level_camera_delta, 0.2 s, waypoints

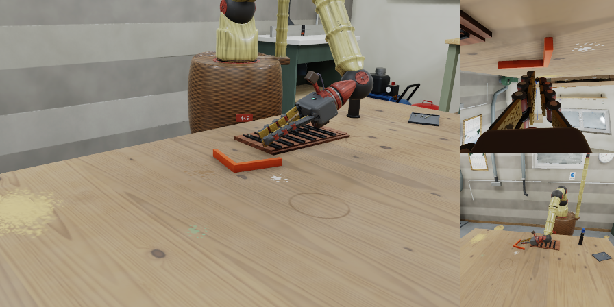R 100 319 1080, -83 43 -35, 39 0 -92, 7. Base. Camera 389, 0 32 95, 100 -2 0

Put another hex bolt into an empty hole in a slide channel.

R503501519510501478500
